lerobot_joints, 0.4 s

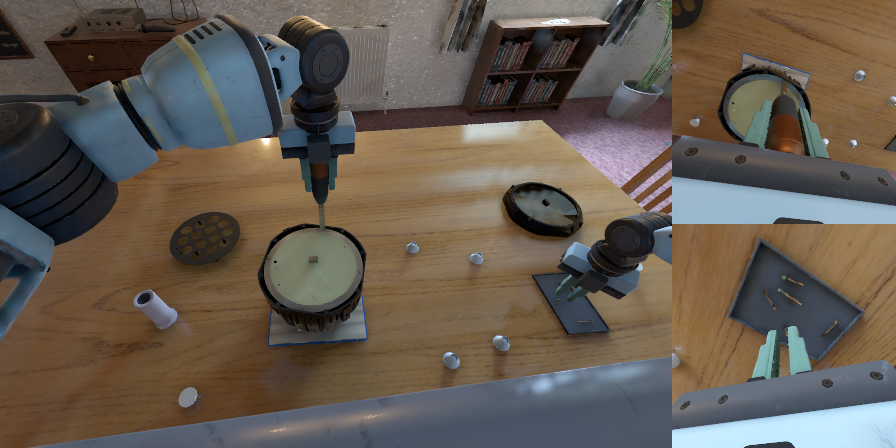R joints 90 78 -104 86 88 -58 57, 389 -562 39, -1 0 -100, -75 -66 0, 12. L joints 111 1 -85 64 89 -95 63, 541 -29 288, 1 0 -100, 0 -100 0, 31. Torso joints 470. Base. Camera 150 -10 626, 65 -8 -75, -12 -99 0
{"right_j1.pos": 89.8, "right_j2.pos": 78.4, "right_j3.pos": -104.1, "right_j4.pos": 86.1, "right_j5.pos": 88.3, "right_j6.pos": -57.8, "right_j7.pos": 57.2, "right_grip.pos": 11, "left_j1.pos": 110.6, "left_j2.pos": 1.5, "left_j3.pos": -84.8, "left_j4.pos": 64.4, "left_j5.pos": 89.3, "left_j6.pos": -95.4, "left_j7.pos": 62.8, "left_grip.pos": 28, "t1.pos": 469.6, "forward.pos": 0.0, "left.pos": 0.0, "turn_left.pos": 0.0}

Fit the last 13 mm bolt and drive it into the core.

{"right_j1.pos": 86.9, "right_j2.pos": 76.3, "right_j3.pos": -104.6, "right_j4.pos": 83.6, "right_j5.pos": 88.6, "right_j6.pos": -54.4, "right_j7.pos": 57.0, "right_grip.pos": 11, "left_j1.pos": 113.5, "left_j2.pos": 0.5, "left_j3.pos": -82.5, "left_j4.pos": 62.4, "left_j5.pos": 90.9, "left_j6.pos": -99.0, "left_j7.pos": 62.0, "left_grip.pos": 0, "t1.pos": 470.1, "forward.pos": 0.0, "left.pos": 0.0, "turn_left.pos": 0.0}
